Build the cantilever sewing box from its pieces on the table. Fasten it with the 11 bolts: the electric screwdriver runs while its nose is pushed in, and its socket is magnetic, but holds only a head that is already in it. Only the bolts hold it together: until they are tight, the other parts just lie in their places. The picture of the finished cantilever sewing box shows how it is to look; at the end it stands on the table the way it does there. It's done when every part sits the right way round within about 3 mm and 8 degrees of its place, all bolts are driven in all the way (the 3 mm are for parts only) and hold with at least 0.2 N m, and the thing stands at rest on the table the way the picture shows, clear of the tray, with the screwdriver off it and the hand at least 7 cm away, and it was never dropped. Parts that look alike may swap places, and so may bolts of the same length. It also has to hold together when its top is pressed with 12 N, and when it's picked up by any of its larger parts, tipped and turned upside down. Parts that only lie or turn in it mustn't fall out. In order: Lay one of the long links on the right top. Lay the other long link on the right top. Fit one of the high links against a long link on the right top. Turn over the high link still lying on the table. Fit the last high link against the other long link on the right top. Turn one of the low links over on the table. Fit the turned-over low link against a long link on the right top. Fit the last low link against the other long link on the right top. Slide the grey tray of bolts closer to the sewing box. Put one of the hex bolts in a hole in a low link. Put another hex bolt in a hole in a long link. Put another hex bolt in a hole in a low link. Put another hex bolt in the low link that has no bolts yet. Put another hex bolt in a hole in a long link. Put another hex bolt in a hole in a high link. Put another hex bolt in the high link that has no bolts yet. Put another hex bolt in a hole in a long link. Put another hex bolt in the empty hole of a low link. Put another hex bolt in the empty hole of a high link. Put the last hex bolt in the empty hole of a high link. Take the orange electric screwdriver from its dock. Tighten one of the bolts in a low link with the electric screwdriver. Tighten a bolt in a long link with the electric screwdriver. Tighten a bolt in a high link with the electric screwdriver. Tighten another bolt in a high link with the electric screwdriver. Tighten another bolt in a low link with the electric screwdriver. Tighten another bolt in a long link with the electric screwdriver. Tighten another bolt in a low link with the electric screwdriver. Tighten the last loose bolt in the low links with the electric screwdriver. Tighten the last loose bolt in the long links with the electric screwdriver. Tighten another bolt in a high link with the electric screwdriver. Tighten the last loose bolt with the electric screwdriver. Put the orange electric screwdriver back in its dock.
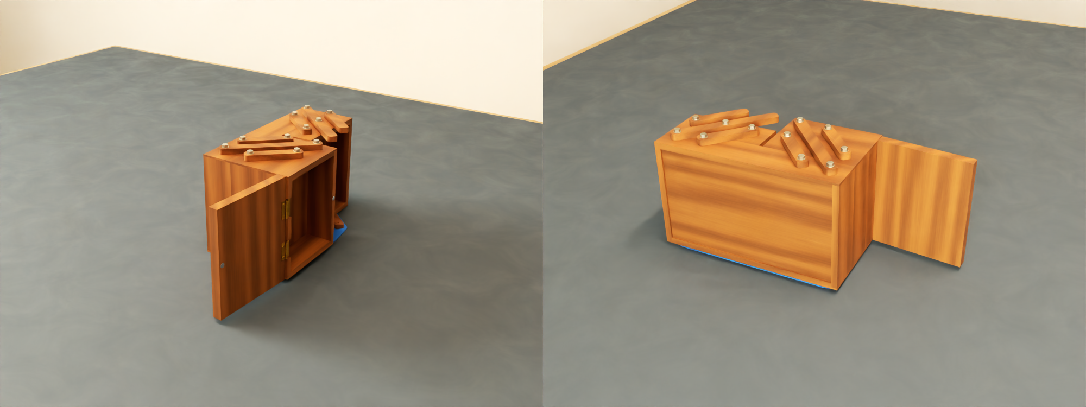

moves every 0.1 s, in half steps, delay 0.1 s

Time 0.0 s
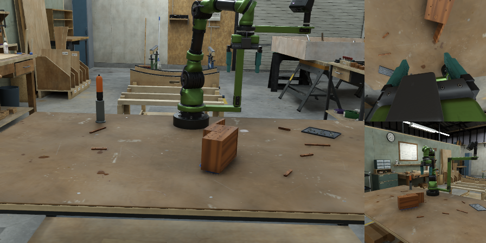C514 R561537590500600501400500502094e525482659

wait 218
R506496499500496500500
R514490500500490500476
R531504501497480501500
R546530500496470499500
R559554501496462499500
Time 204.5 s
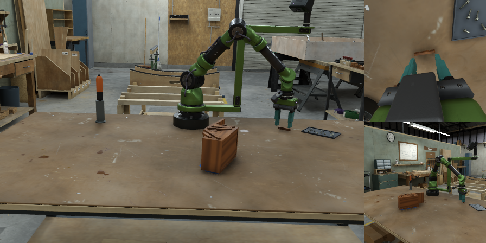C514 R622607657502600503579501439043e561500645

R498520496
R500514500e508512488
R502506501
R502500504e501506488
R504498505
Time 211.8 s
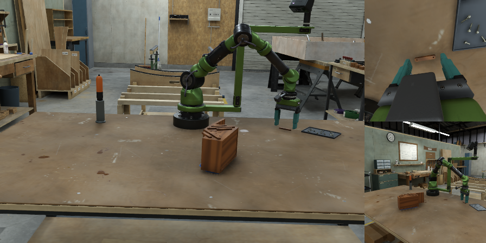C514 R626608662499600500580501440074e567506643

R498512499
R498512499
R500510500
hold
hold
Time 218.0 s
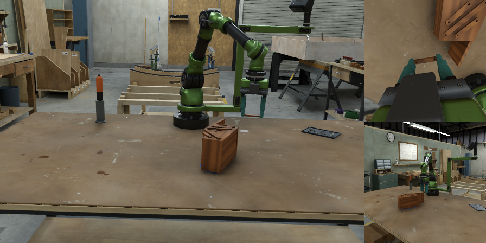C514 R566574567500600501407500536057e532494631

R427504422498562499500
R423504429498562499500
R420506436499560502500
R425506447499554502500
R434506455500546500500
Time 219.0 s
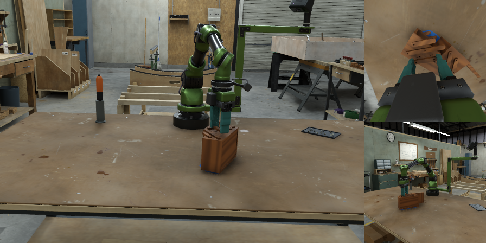C514 R537579542500600500461500592057e527504617

R500500500
hold
hold
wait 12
R500504500
R502508501
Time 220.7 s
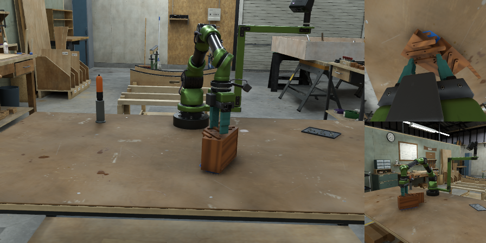C514 R537579542500600501461500592057e527504617

R502512501
R502510501500498500500
R500508500
R500506500
R500504500
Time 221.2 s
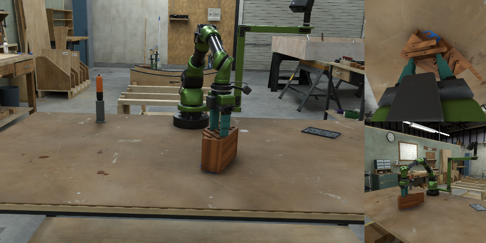C514 R537582542500600501460500592057e527505617

R500504500
hold
R500504500
R500504500
R500504500
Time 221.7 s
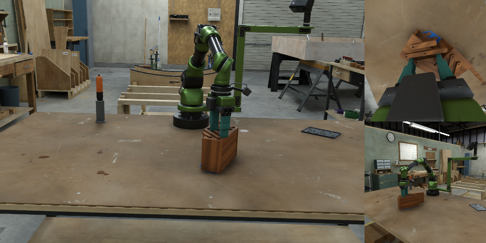C514 R537583542500600501460500592057e527505616

R500504500
R500506500
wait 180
R500504500
R500502500500500500500
R500500500500500500514
R500500500500500500507
hold
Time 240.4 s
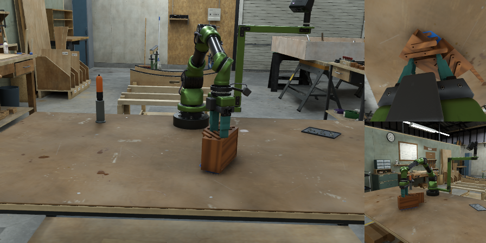C514 R537583542500600500460500592057e527505617

hold
hold
hold
R500496500
R500488500
R503476502500496500500
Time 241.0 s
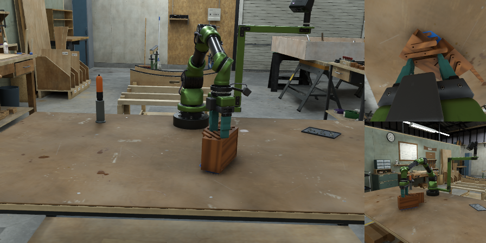C514 R537583542500600500460500592064e527505617

R513468506500488500500
R530470513500474500463
R552478523500456500500
R571488534500440500500
R581494540500428500500
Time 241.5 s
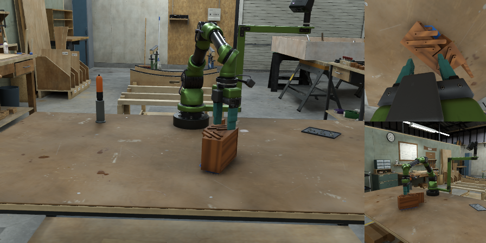C514 R543576545500600500443500582064e529502620

R582496546501424498500e509486518
R583496552503422499500
R579496558502422501500
R574496565500422500500
R568496570501422498500
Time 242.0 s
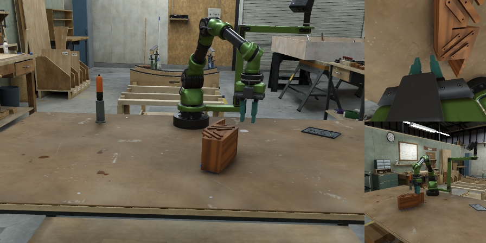C514 R565575558500600501404500526027e532498626

R567496572503422499500
R564498570502422501500
R563498567500422500500
R563498567500422500500
R563500564502422501500
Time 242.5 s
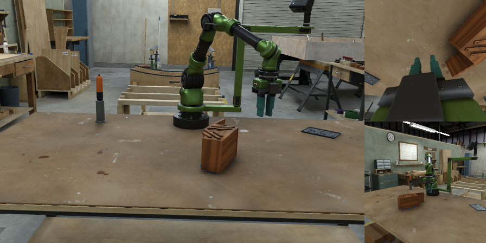C514 R584574579499600501414500449027e535493634

R565500561502422501500
R567500558502424501500
R573500556502422501500
R578500553500422500500
R582502550500422500500
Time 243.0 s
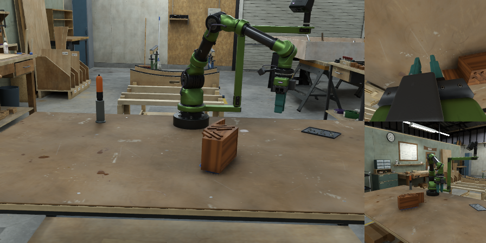C514 R602574595497600501470500405027e542495634

R585504550500422500500
R585506553500422500500
R588510555500422500500
R590514556500424500500
R587520557500424500500
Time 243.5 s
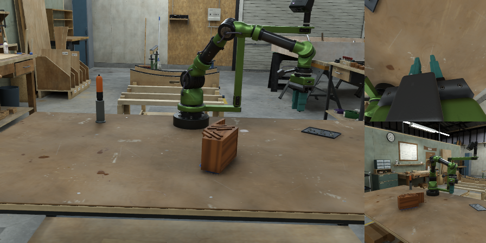C514 R624575608497600499541501409027e556503633

R582530558500426500500
R577540561500428500500
R569550566500432500500
R561556567499436497500
R552562566499438497500
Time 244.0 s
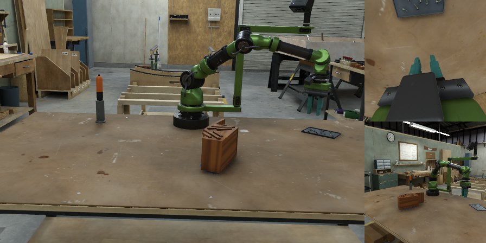C514 R643584623497600498586502448027e570514636

R547564566498442499500e542550514
R542562560500448500500e537556506
R536556551500456500500e531556501
R528548538501468498500
R516540523501480498500e514534500
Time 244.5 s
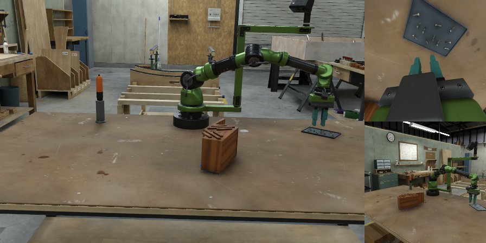C514 R655600639498600496600502497027e580527639

R508526510498490499500
R502512504
hold
hold
R500500500
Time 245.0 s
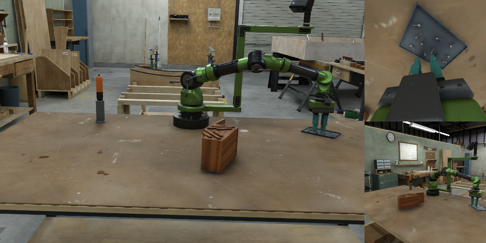C514 R658606642499600496600501506027e583532639

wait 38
R500500500500502500500
R501494498500512500500
R501490498500526500500
R501490498501542498500
R501494498503554499500e500510493
R501496496502566501500
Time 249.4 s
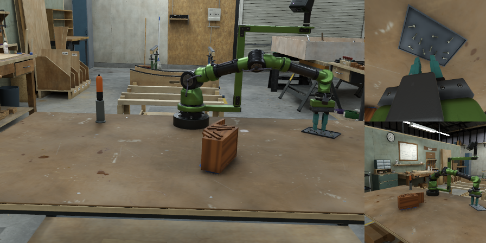C514 R658605642499600497599500483027e583532639

R501498496500574500500e502510497
R502496497500576500500
R502496494501578498500
R502498497501578498500
R501498498501578498500
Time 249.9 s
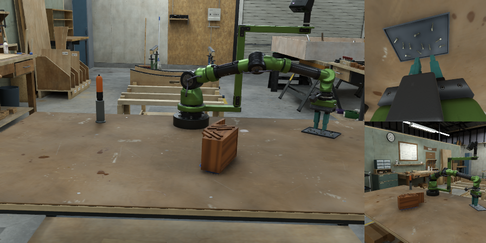C514 R658604641498600498571501429027e583533639

R501496498501578498500
R502496497500578500500
R503498495500578500500e501504498
R502498497501578498500
R501496496501576498500
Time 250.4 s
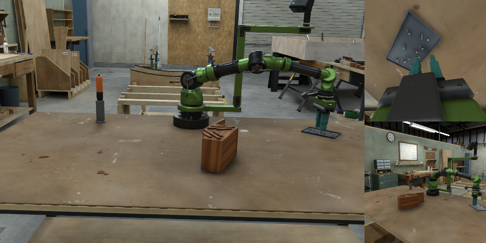C514 R659603641498600500506500400027e583533640

R501496496498572499500
R502498497498564499500e499506494
R501500498500554500500
R501506498500540500500
R500508500500528500500
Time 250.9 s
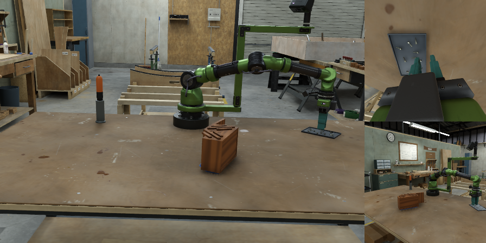C514 R660603640499600501447500415027e583534639

R500506500
R501502498500504500500
hold
hold
hold
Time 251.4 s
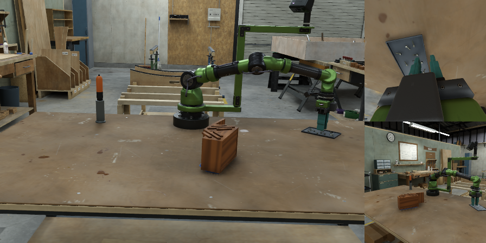C514 R660604640499600500436500423027e583534639

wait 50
R500502500500500500483
R498510499
R498518499
R501522498
R501522498
R501520498
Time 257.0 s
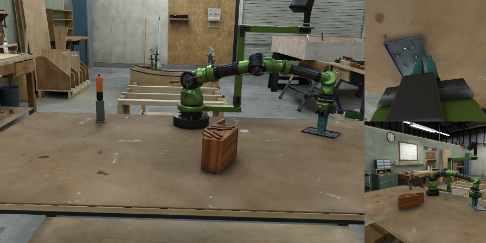C514 R660607640499600500436500423009e584535639

R500516500
R500514500
R500510500
R500506500
R498504499500500500492
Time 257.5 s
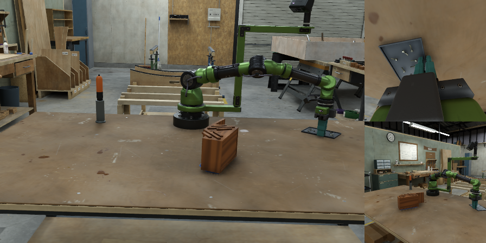C514 R660611640499600500436500423009e584537638

hold
hold
R500504500500500500500
R500504500
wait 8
R498504496
R496502495500500500500
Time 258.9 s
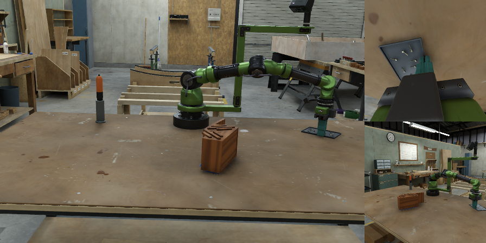C514 R660611639499600501436500423003e584537638

R492500490
R488500485
R487500479
R485500476
R483500472e486496478
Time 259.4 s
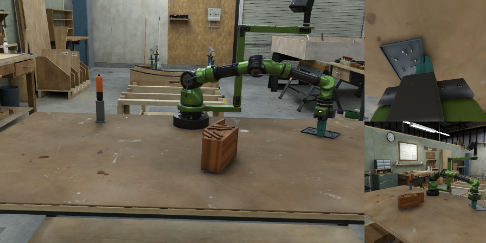C514 R658611638500600502436501423003e582536636

R481500468
R481502468
R480502465
R479502464
R479500464
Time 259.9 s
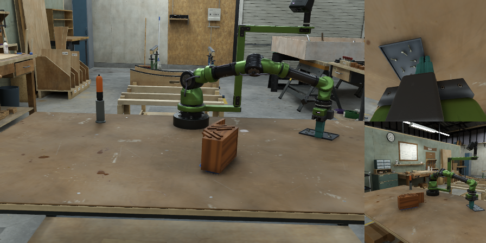C514 R655611632500600502436501423003e579535631

R479500464
R477500463
R476500464
R476500464
R477500465
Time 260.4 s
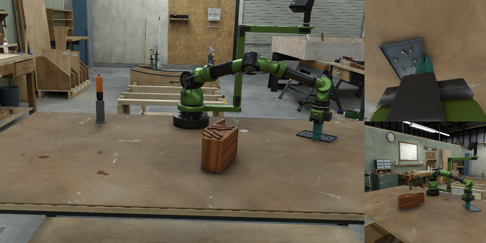C514 R649611624500600502436501423003e574532626

R477500465
R477500465
R479500464
R479500464
R476500464
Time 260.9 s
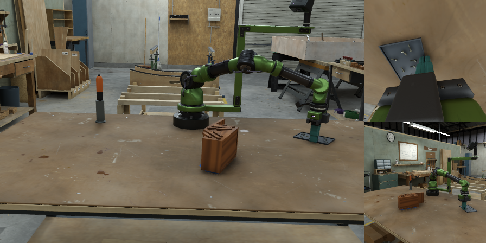C514 R643611616500600502436501423003e569530621

R476500464
R479500464e481500482
R479500464
R479500464
R477500463
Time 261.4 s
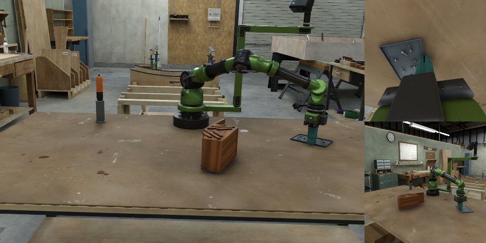C514 R638611609500600501436501423003e565530618

R476500464
R477500465
R476500467
R478500468
R481500470
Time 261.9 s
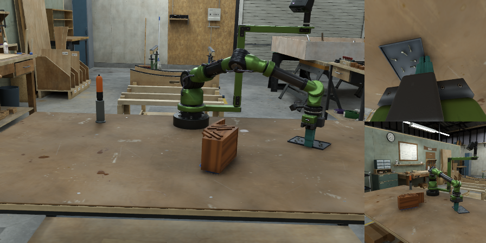C514 R633611601500600502436501423003e560529615

R482500473
R482500473
R485500476
R485500476
R486500481
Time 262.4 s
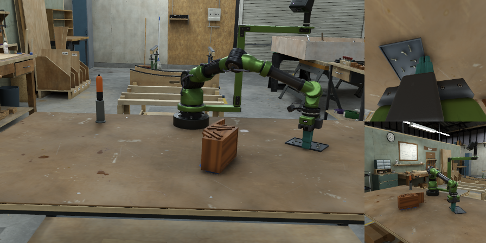C514 R629611595500600502436501423003e558529613

R490500483
R493500488
hold
hold
R496500492
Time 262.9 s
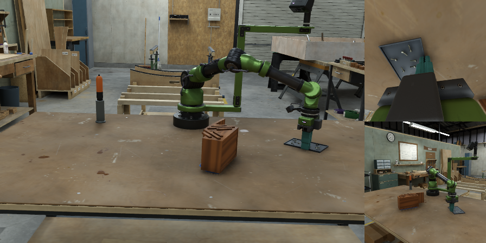C514 R628611593500600502436501423003e557529612

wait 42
R498500496
R500500500500500500515
R500500500500500500507
hold
hold
hold
hold
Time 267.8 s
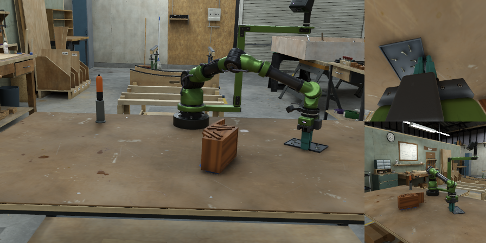C514 R628611593500600502436501423010e556529612

R500498500
R500490500
R500480500
R502470501500494500500
R505466503500486500516e498492503
R512476508500470500500
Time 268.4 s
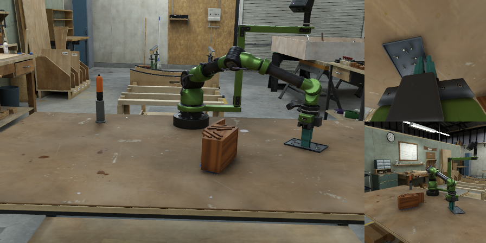C514 R628607593500600502437501422010e556527613

R517490511500454500500
R522498517501440503500
R525500520501432503500
R525500520499428502500
R525500520499428502500
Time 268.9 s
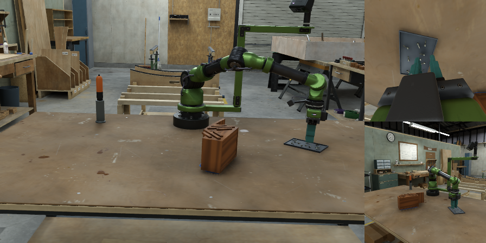C514 R632603597498600502477501403026e560528615

R525500520499430502500
R524500518499432502500e522514510
R520500516499440502500
R520504513500452500500
R513512509500468500500
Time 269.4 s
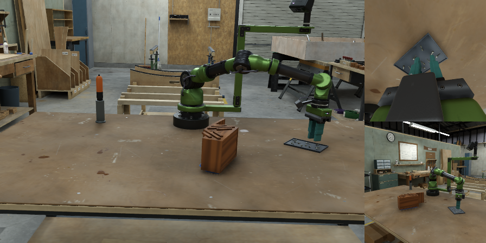C514 R639603602496600499542501409026e567531619

R507518504500480500500
R503514502
R502506501
hold
hold
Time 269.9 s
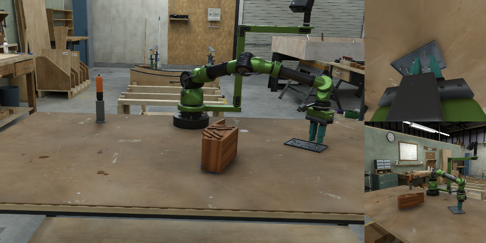C514 R640606603496600499553501416026e568533619

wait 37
R500502500500500500485
R500506500500502500500
R502508501500504500500
R502508501
R500508500
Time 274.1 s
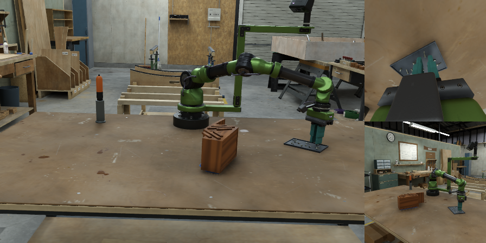C514 R640608603496600499552501414011e568534619

R498510499
R498510499
R500508500
R500508500
R500510500
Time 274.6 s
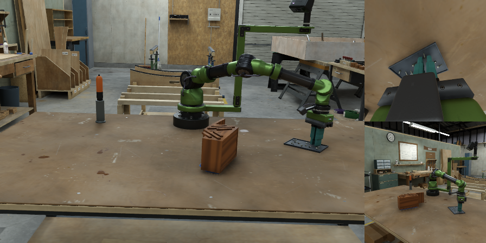C514 R640610603496600499552501414011e568535619

R500510500
R500508500500500500490
hold
hold
hold
hold
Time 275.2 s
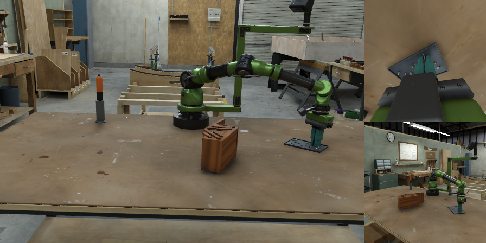C514 R640610603497600499552500414007e568535619

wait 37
R499506502
R499500502
R497490501
R493472496498500503500
R485460487496500507500
R467460470491498513500
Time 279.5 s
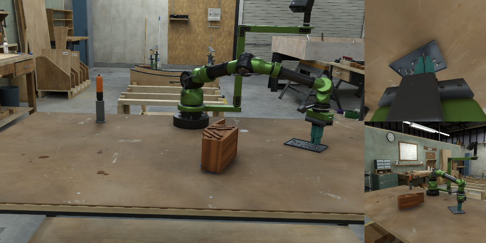C514 R639606601494600497552500414006e568532620

R445464453487494523500
R424466441482494531500e489474505
R412466441478494533500
R403466444476494535500
R399464449476492535500
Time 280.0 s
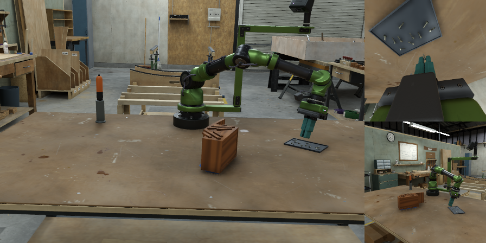C514 R621597589473595482556500417006e565526621

R399462453476492535500
R398462455475492536500e474458509
R399462453473492537500
R401460450471492536500
R403460447471492536500
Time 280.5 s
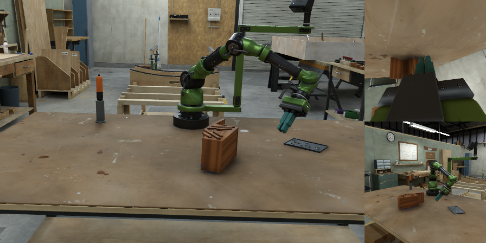C514 R592586575446572457562500422006e557512624

R405460443470492538500
R408458440470492538500
R409458441469492535500e486486503
R409462446470492533500
R410466454470494530500
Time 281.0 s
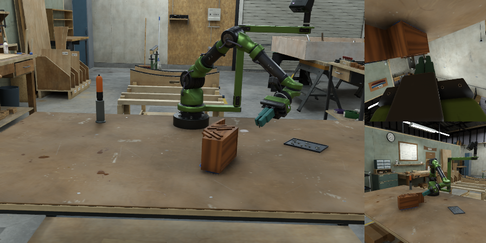C514 R570576561432541439567500426006e554507627

R420470465474494528500
R435480475478494521500
R455496484485496514500
R473508489492498509500
R489508495
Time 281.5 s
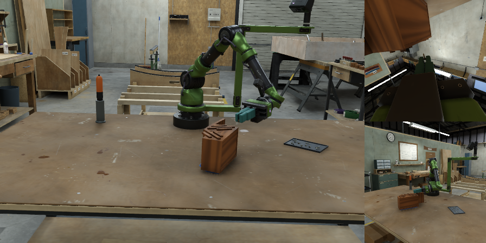C514 R553572554430514430571500430006e552506627

hold
R500502500
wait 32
R498500503
R488502514
R478504522
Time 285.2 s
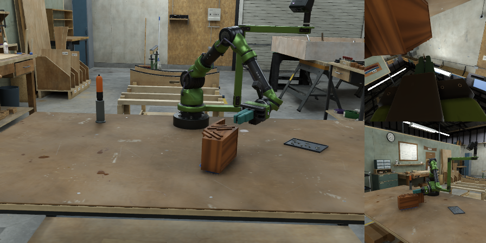C514 R552572553430513430571500430006e553506626

R477508523
R483510518
R491510510
R496506502
R500504500
